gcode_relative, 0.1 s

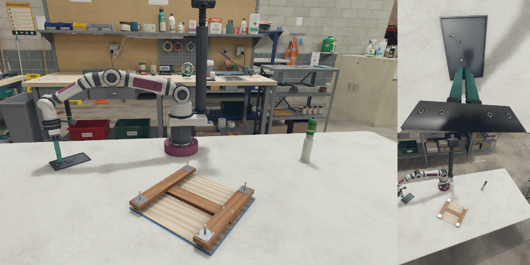R 93 -537 784, 11 5 -99, 88 47 12, 6. Camera 1093 -66 1278, -92 13 -36, 13 99 2

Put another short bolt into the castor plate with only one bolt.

G91 G1 X2.7 Y4.1 Z7.0 A0.5 B0.2 C0.9 S0.0
